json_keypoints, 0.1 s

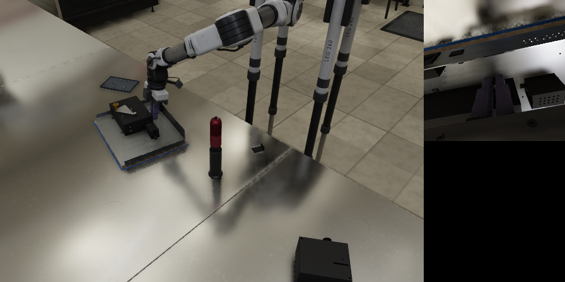R 619 -317 45, 17 -8 -98, 42 91 0, 6. Base. Camera 1429 486 856, -64 -42 -64, -55 83 0
{"arm": {"points": [598.4, -307.8, 163.1, 613.9, -329.4, 45.3, 624.8, -305.6, 45.3]}, "base": [0.0, 0.0, 0.000]}

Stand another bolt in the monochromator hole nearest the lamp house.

{"arm": {"points": [600.7, -308.0, 157.6, 617.5, -326.9, 39.9, 625.9, -308.7, 39.9]}}
